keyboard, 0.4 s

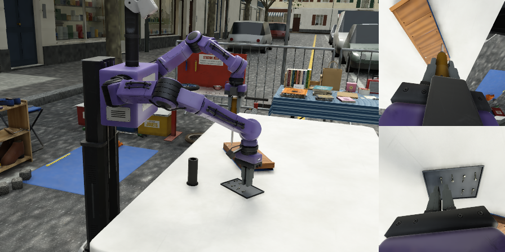R 241 591 1293, 3 100 1, -68 1 74, 10. L 224 399 1677, 0 100 0, -93 -1 37, 29. Base. Camera 1392, 1 28 96, 100 -3 0

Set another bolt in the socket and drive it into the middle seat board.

R> a2 f11 s2 L> d1 f8 w2 x29
